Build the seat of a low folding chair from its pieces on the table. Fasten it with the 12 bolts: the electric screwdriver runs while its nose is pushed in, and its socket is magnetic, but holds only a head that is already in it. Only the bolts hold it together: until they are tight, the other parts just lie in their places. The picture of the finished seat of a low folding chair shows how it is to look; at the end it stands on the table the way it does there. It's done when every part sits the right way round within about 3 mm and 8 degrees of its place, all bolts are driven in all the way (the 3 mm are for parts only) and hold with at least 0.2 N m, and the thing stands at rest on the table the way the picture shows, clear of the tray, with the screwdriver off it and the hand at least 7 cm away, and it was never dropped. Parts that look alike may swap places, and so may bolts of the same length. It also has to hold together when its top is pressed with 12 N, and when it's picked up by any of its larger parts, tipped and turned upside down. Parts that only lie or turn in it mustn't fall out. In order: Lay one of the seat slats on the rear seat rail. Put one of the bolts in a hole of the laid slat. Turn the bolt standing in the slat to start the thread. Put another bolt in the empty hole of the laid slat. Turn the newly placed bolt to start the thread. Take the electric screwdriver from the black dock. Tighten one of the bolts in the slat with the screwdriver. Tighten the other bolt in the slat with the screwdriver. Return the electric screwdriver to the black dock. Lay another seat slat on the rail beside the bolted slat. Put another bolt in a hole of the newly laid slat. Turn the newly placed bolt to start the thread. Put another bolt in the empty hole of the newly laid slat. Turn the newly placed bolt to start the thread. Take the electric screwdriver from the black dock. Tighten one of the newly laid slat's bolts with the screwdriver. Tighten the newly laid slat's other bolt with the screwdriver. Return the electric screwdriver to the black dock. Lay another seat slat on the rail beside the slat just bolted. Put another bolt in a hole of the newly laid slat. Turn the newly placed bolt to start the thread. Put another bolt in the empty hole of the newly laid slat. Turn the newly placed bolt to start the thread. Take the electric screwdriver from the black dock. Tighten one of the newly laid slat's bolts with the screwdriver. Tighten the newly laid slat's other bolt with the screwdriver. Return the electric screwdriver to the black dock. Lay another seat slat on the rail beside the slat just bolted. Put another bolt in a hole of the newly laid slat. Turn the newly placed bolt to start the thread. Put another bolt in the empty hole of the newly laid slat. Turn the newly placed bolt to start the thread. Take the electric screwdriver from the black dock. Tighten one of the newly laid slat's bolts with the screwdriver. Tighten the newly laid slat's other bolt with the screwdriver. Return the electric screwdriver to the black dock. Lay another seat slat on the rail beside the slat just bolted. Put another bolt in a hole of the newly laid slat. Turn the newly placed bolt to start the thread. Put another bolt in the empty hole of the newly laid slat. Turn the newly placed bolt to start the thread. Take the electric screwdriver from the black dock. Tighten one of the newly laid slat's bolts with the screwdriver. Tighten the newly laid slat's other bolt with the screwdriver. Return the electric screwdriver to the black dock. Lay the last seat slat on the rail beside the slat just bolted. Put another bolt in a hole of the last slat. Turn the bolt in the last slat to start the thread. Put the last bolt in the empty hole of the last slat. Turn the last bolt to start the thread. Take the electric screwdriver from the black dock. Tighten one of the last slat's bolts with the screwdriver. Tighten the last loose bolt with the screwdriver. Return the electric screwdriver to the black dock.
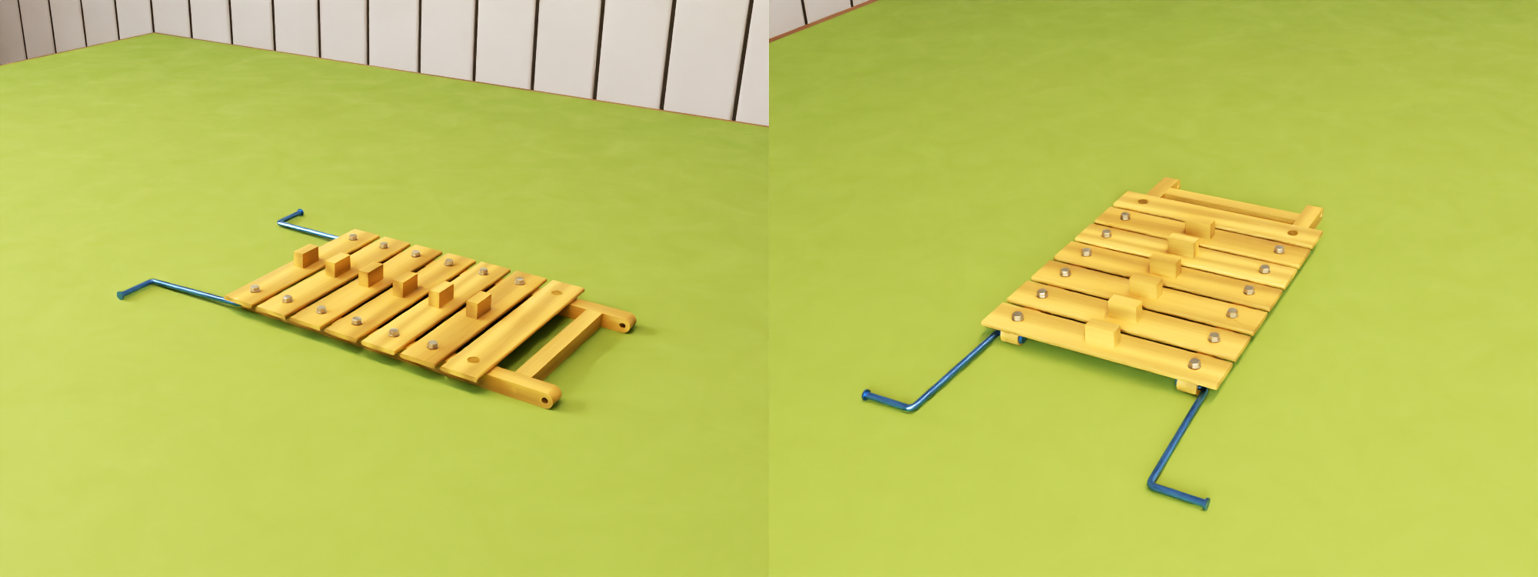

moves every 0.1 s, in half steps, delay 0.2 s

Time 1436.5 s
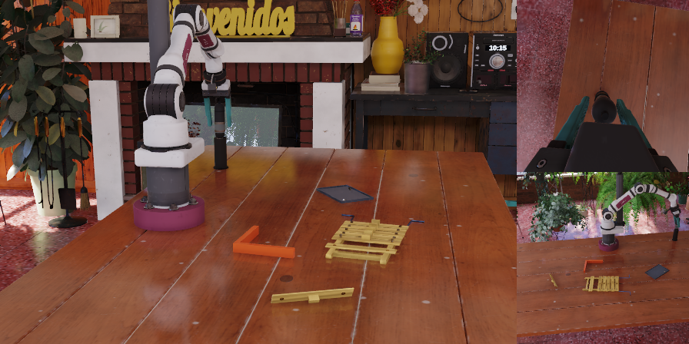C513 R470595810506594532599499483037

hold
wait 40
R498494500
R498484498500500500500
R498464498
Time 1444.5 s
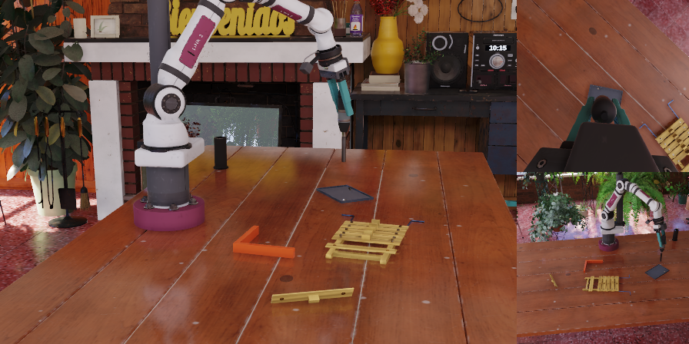C513 R558575722531594514542500409033

R518504408498524500500
R516504407498524500500
R514508407498526500500
R510508408498526500500
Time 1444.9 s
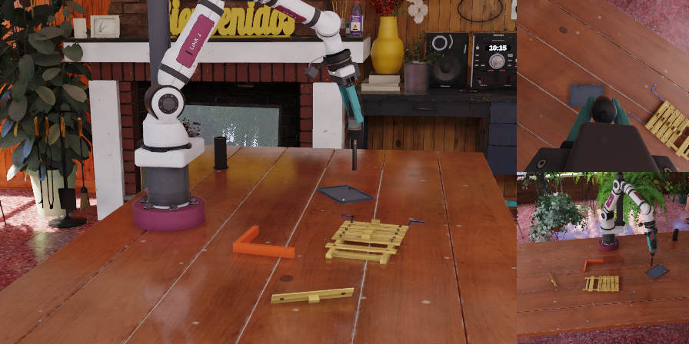C513 R562577702533594508524499403033

R502506409498526500500
R497504410498526500500
R497504410498524500500
R495504409500524500500
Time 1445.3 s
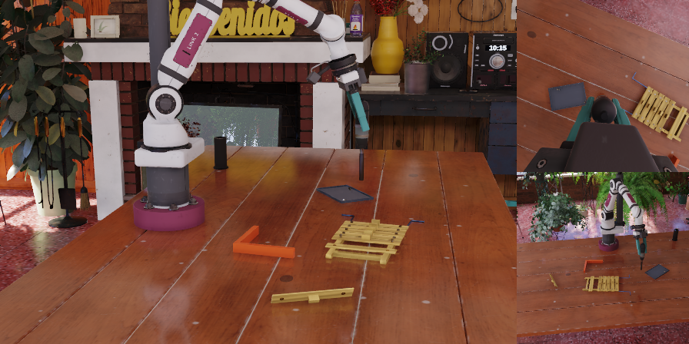C513 R563579683534594501506499400033

R494504409500524500500
R489506410498522502500
R485508411498522502500
R479510410498522500500
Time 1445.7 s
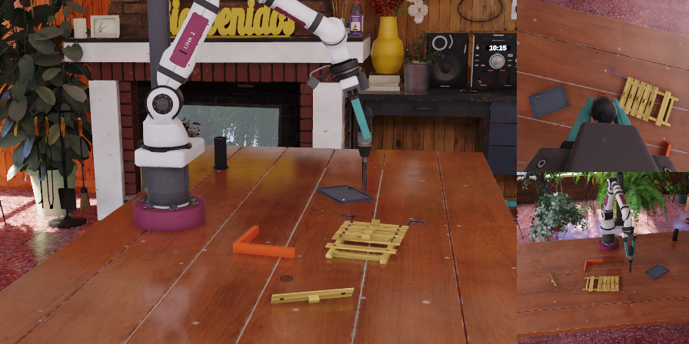C513 R562580664534594496489499401033

R477510412498522500500
R472508415498520502500
R465504418498518502500
R457504420500518500500
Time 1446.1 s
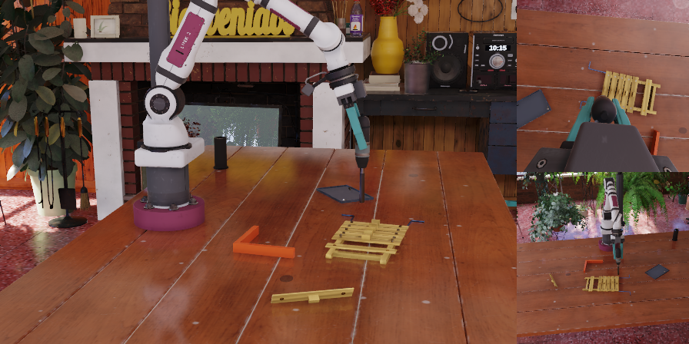C513 R557582647533594491475499403033

R456504422500518500500
R459506427498516502500
R463510440498512502500
R472514456498508502500
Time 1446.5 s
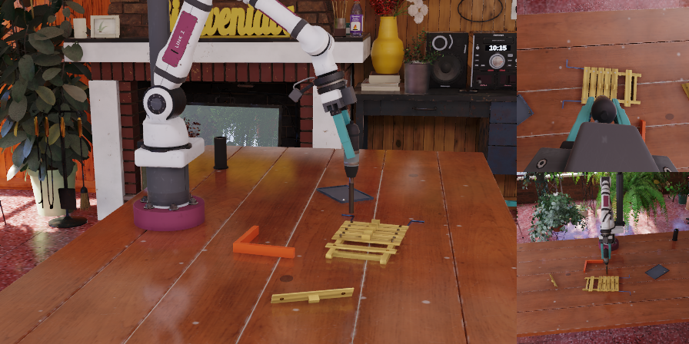C513 R548584629531594486462499408033

R484518477
R494518491500502500500
R496516497
R498514500
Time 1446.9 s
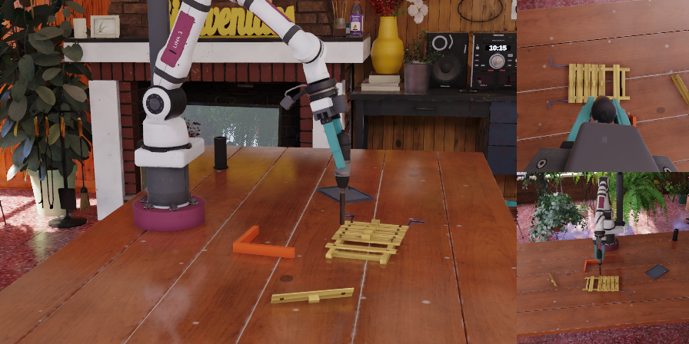C513 R544587622530594485458499409033

R500508500
R500502500
R500500500
hold
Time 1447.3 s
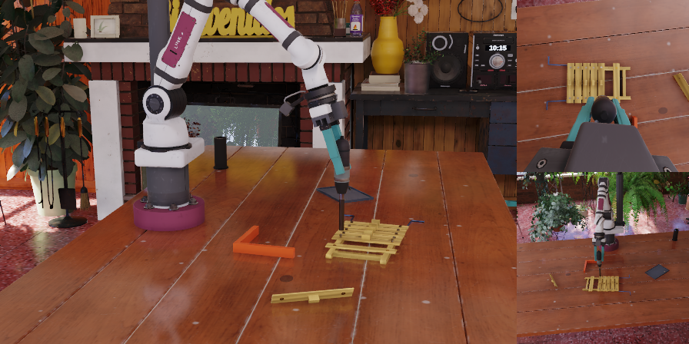C513 R543590622530594485458499409033

hold
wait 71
R498502502
R497504504
R497506504
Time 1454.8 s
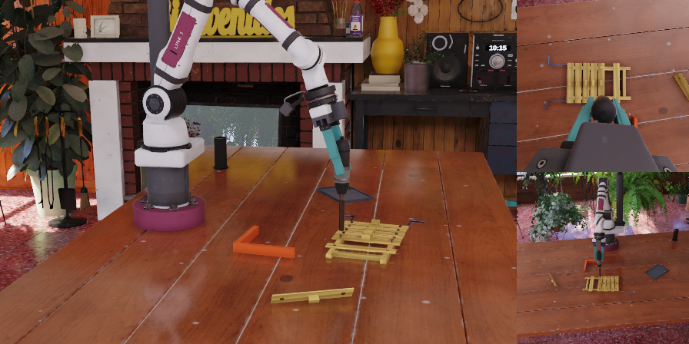C513 R543590622530594485458499409033

R500508502
R500508500
R500508500
R500508500
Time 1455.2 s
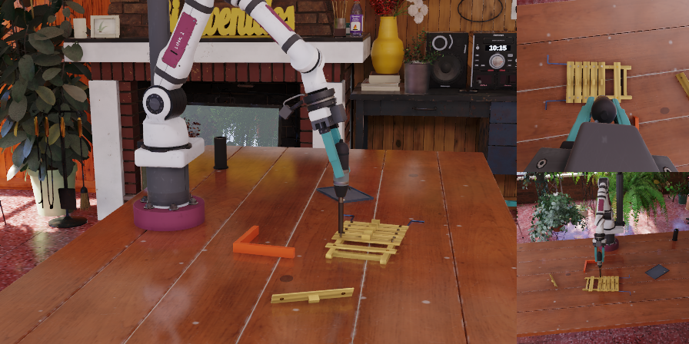C513 R543592623530594485458499409033

R500508500
R500508500
hold
hold
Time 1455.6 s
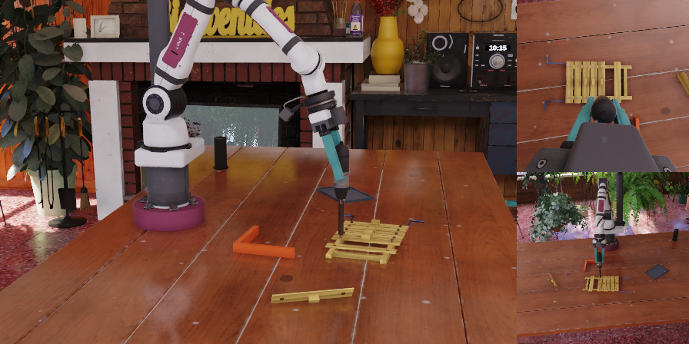C513 R543593623530594485458499409033

hold
R500506500
hold
hold
R500506500
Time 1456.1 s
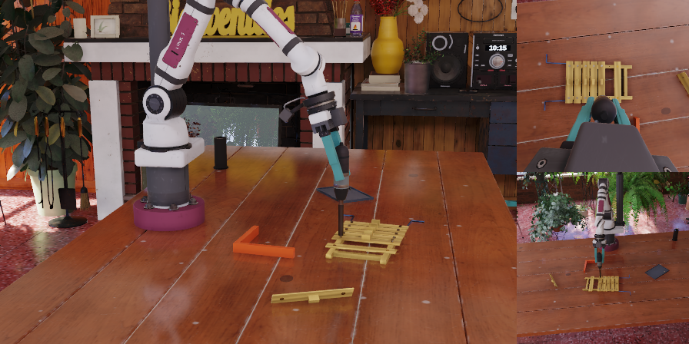C513 R543593623530594485458499409033

hold
hold
hold
R500506500
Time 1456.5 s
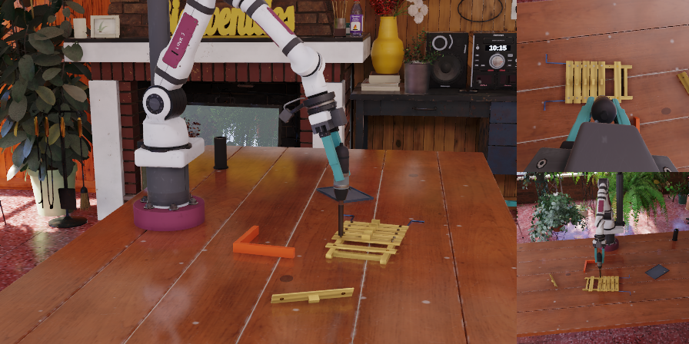C513 R543593623530594485458499409033

hold
hold
R500506500
hold
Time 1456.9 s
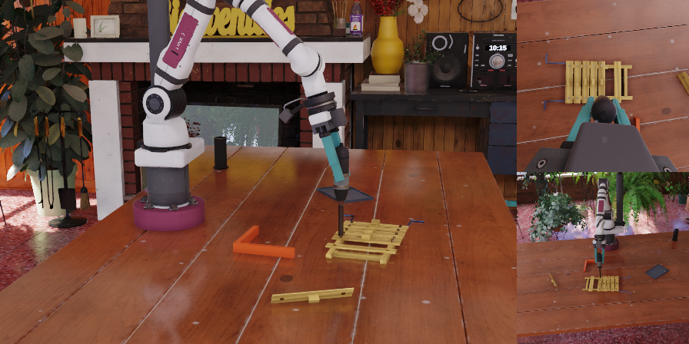C513 R543593623530594485458499409033

hold
R500506500
hold
hold
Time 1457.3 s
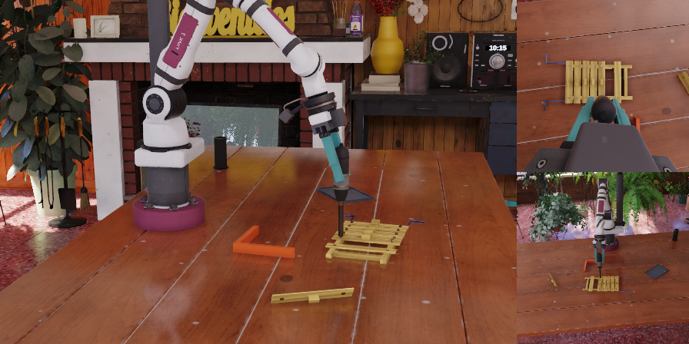C513 R543594623530594485458499409033

R500506500
hold
hold
R500506502
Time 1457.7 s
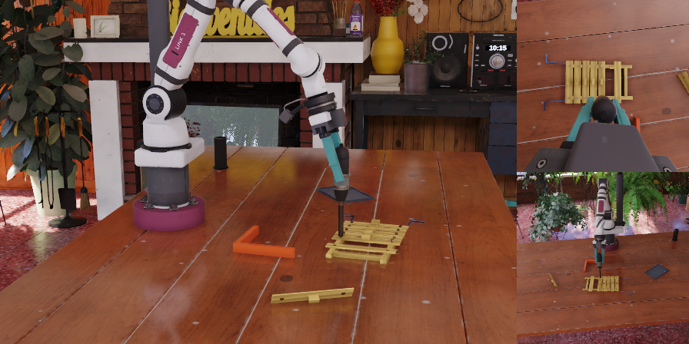C513 R543594623530594485458499409033

hold
R500506500
hold
hold
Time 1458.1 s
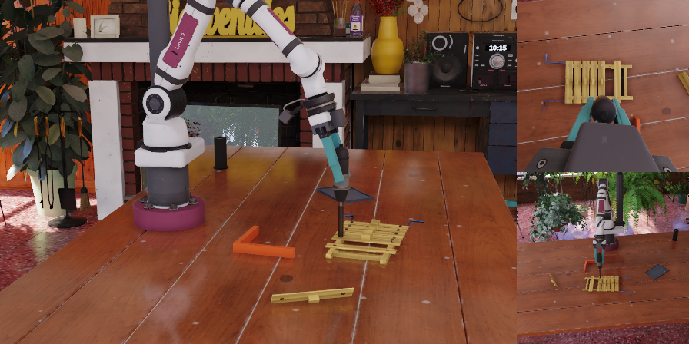C513 R543594623530594485458499409033

R500506500
hold
hold
R500506500
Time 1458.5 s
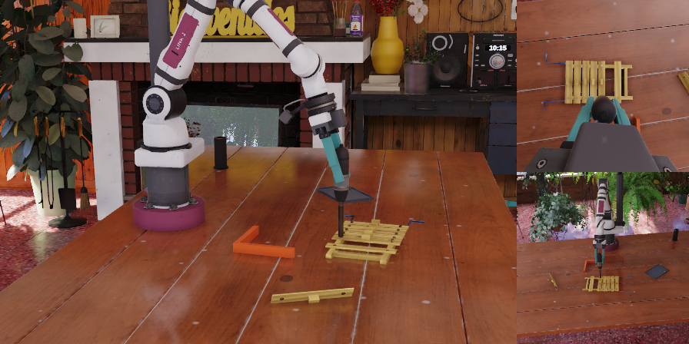C513 R543594623530594485458499409033

hold
hold
R500506500
hold
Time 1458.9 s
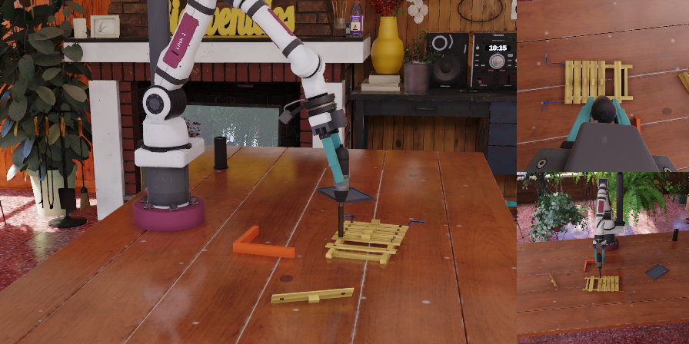C513 R543594623530594485458499409033

hold
R498506500
hold
hold
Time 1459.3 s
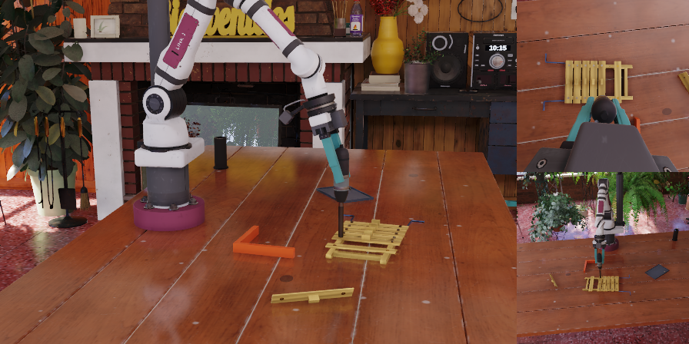C513 R543594623530594485458499409033

R500508500
hold
hold
hold
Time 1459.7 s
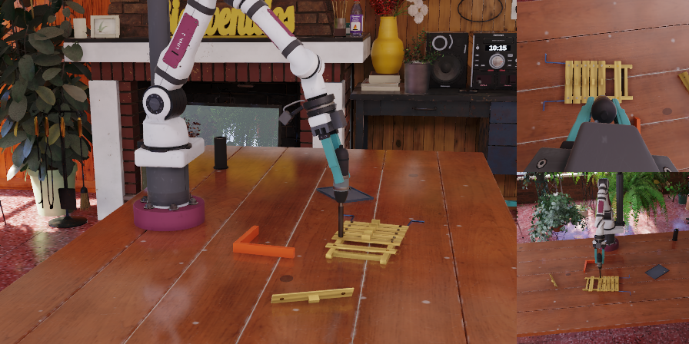C513 R543595623531594485458499409033

hold
hold
hold
hold
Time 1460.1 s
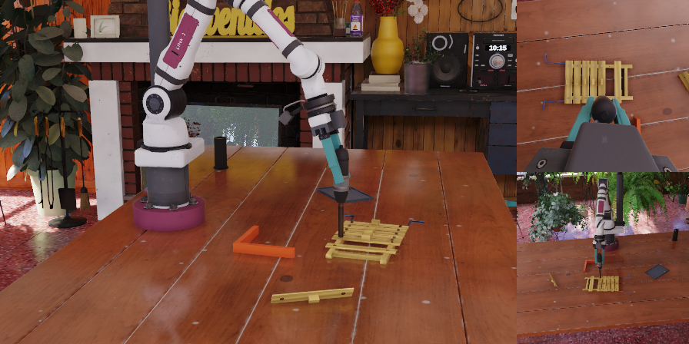C513 R543595623531594485458499409033

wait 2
R500504502
R500502500
R502500498501500504500
R505496497503500507500
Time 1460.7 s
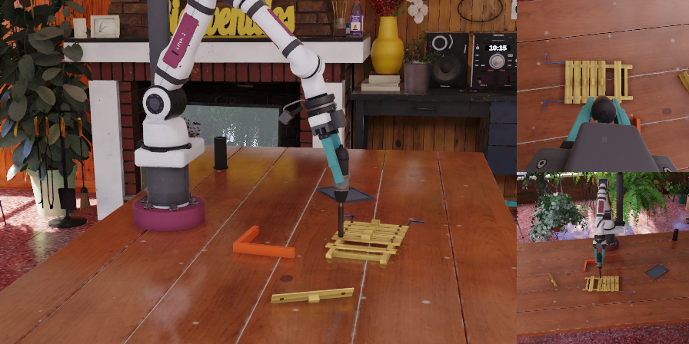C513 R543594623531594485458499409033

R511500496502500511500
R517502495503500517500
R524504494502502519500
R528504493503500517500
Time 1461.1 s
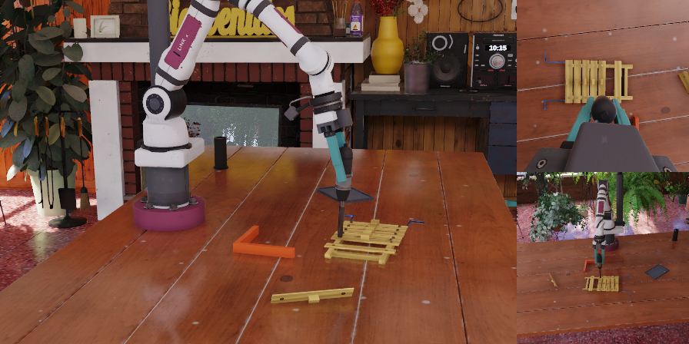C513 R545594622521597487458497409033

R528506493503500515500
R528506493503500515500
R527508495503500517500
R527508495503500517500
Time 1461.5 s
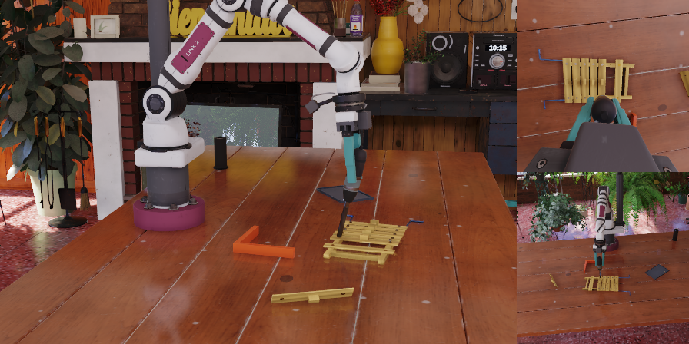C513 R550594621507599490459494409033

R525508495503500515500
R526508493503500515500
R522508494502500513500
R517506497500500508500
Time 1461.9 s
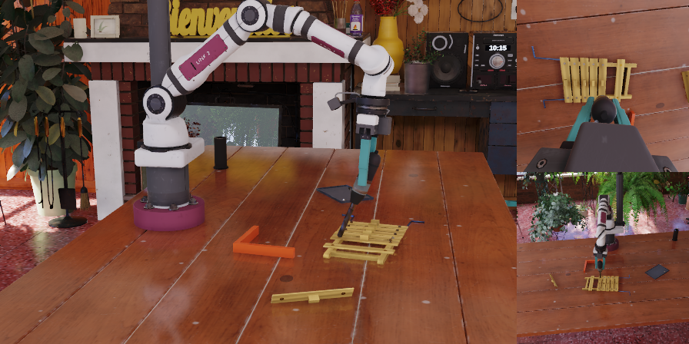C513 R556596620490599493460490409033

R510500500
R508492500
R507484497
R507478497
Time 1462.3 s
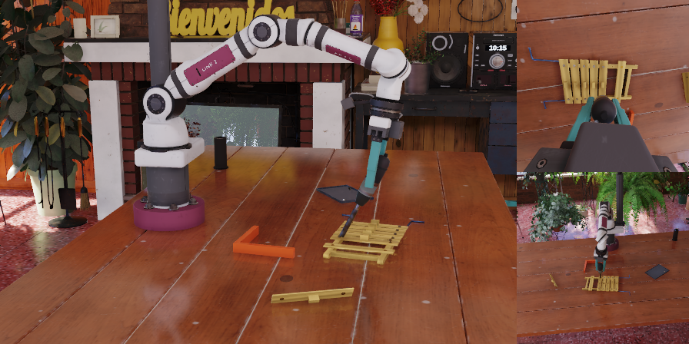C513 R558596620486599494460489409033

R509476498500500498500
R511474496501500496500
R514476493498500487500
R518480491496498481500
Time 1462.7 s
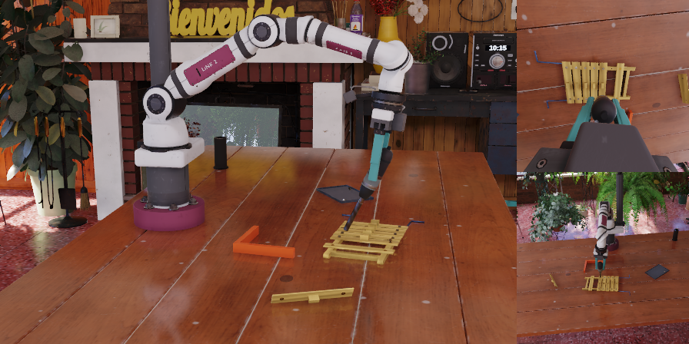C513 R560591619488599494460489409033

R521484488493498472500
R523486484494498468500
R523488486494498466500
R523492486494500466500
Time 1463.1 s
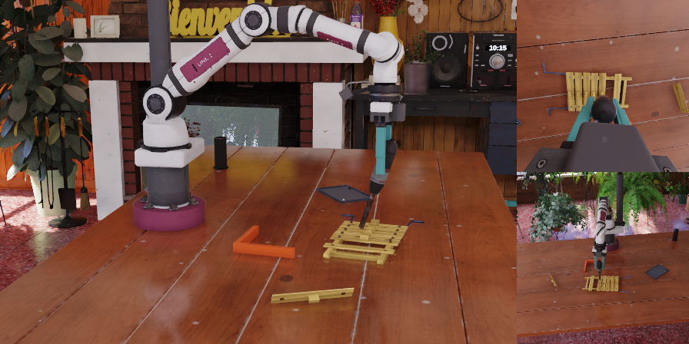C513 R564588616507599490460493409033

R519496487493500472500
R514502491496500479500
R509506494498500487500
R505508497499500494500
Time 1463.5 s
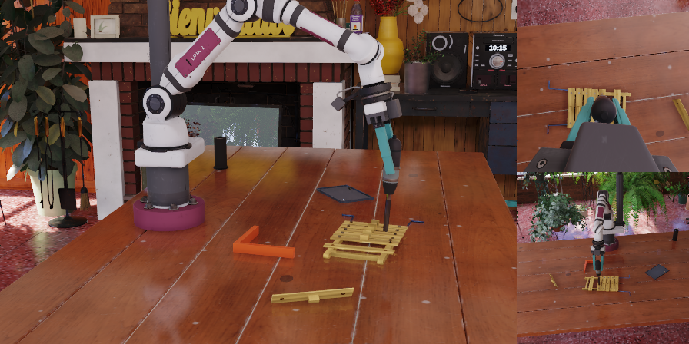C513 R569588614527595486459498409033

R502506500
R500504500
hold
hold
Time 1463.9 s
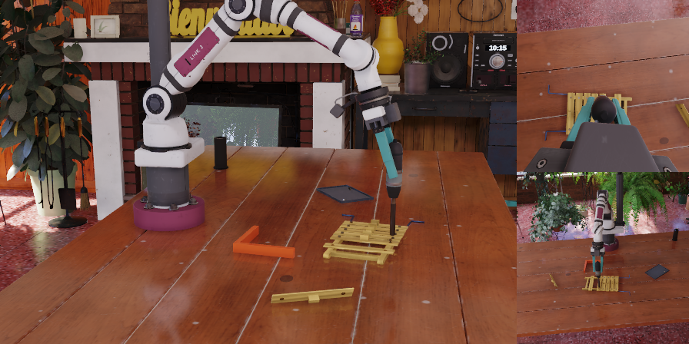C513 R569590613530594485459499409033

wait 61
R498500500
R496504497
R496508497
R496510497
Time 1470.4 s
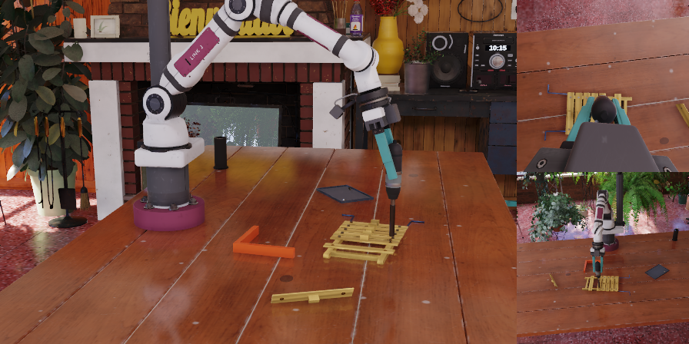C513 R569591613530594486459499409033

R498508500
R500508500
R500512500
R500508500
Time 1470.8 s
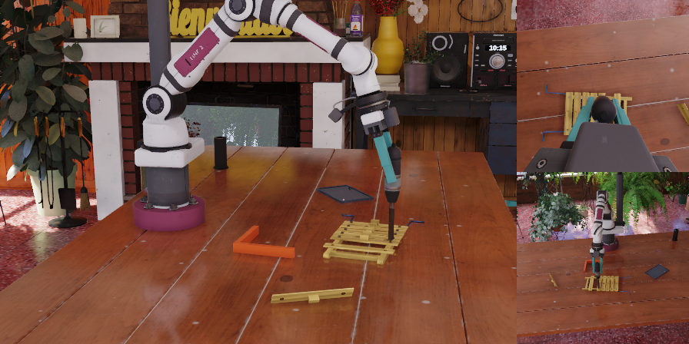C513 R569592613530594485459499409033

hold
R500508502
hold
hold
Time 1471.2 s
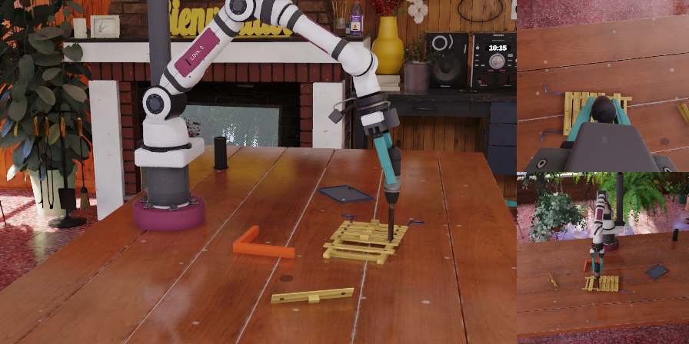C513 R568593613529594485459498409033

R502508500
hold
R500508500
hold
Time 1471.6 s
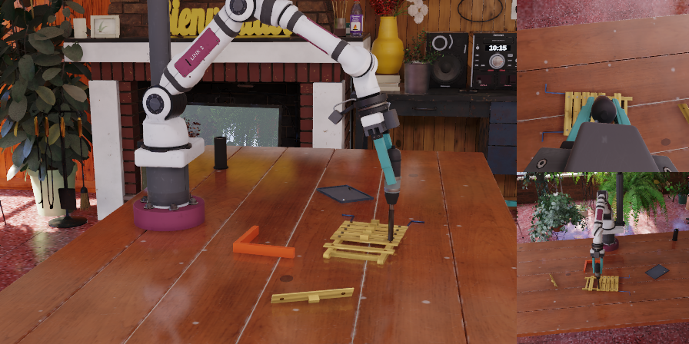C513 R569593613530594485459499409033

R500508500
hold
R500508500
hold
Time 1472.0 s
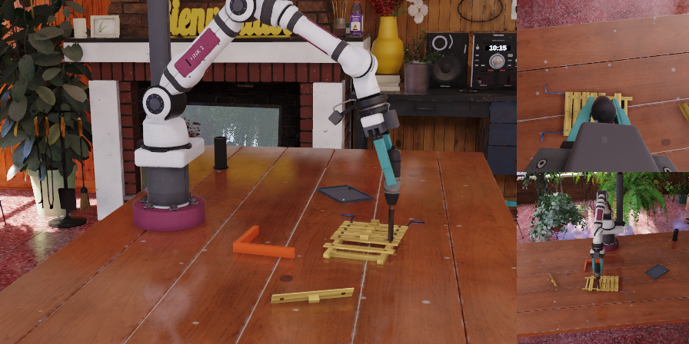C513 R569593613530594486459499409033

R500508500
R500510500
hold
hold
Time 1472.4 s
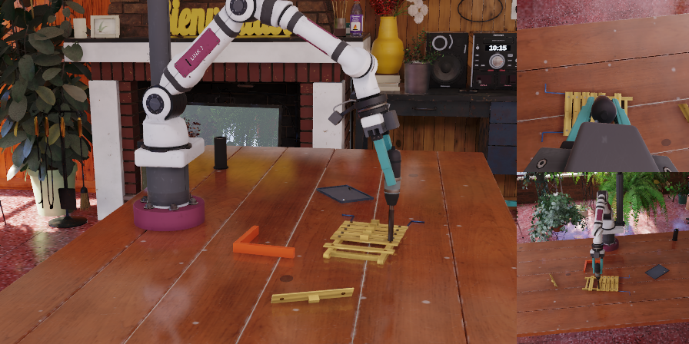C513 R569594613530594486459499409033

hold
hold
R500510500
hold
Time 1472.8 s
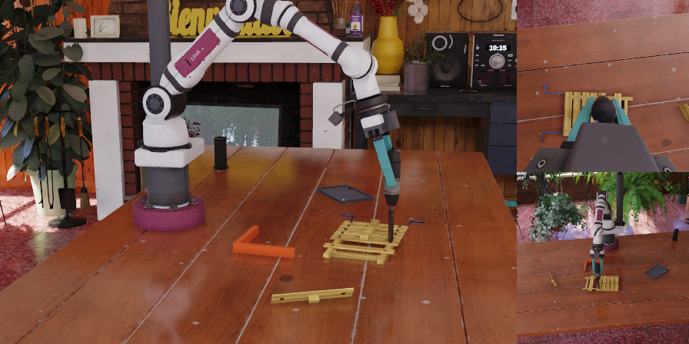C513 R569594613530594486459499409033

hold
hold
hold
hold
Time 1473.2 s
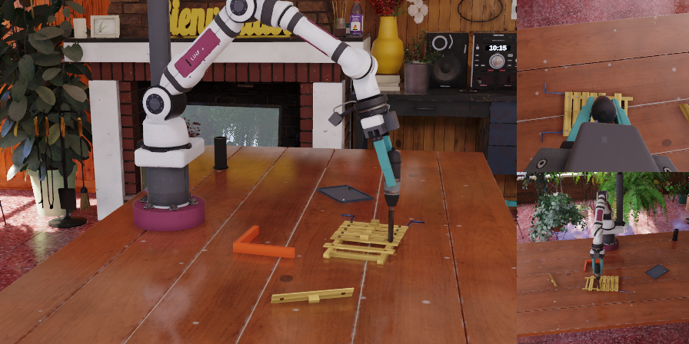C513 R569594613530594486459499409033

R500510500
hold
hold
hold
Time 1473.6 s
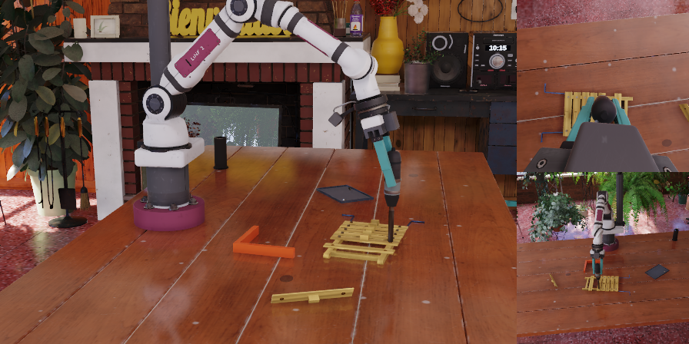C513 R569594613530594486459499409033

hold
hold
R500510500
hold
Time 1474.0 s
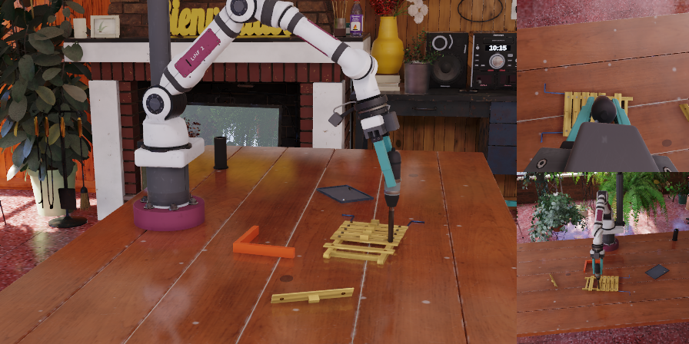C513 R569594613530594486459499409033

hold
hold
hold
hold
